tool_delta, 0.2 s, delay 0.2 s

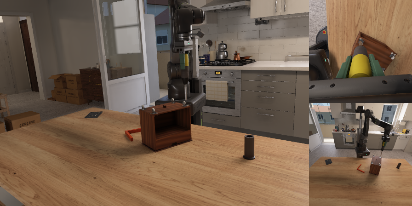R 136 126 1249, -1 100 0, -48 0 -88, 38. Base. Camera 503, -2 23 97, 100 7 0

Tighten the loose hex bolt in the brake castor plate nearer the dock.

R508499502500500500490 B500500500
